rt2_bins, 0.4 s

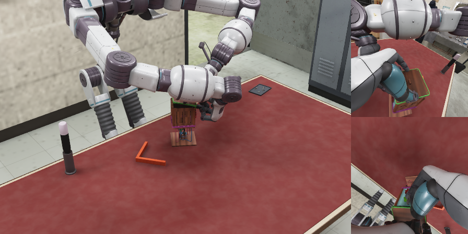R 587 41 173, -96 -15 -23, 22 9 -97, 0, tips 29 53 101, 26 59 153, 9 55 93. L 549 -1 232, -42 -60 -68, -83 56 0, 51, tips 22 -9 154, 22 -105 155, 8 -55 79. Base. Camera 1909 -1136 1180, -67 53 -51, 63 78 -2

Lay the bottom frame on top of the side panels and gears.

0 128 128 128 128 128 128 255 128 128 128 128 128 128 128 128 128 127 128 124 128 128 128 178 128 128 128 128 128 128 128 128 128 128 128 128
